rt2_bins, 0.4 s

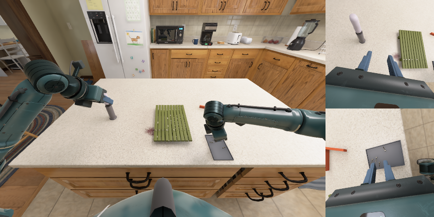R 439 -265 90, 16 -42 -89, -99 -1 -17, 22. L 491 246 262, 64 -11 -76, -17 -98 0, 45. Base. Head 0 39. Camera 115 0 524, 78 0 -63, 0 -100 0

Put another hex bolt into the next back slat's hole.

0 120 97 106 89 153 170 203 128 128 128 128 128 128 151 128 128 128 128 128
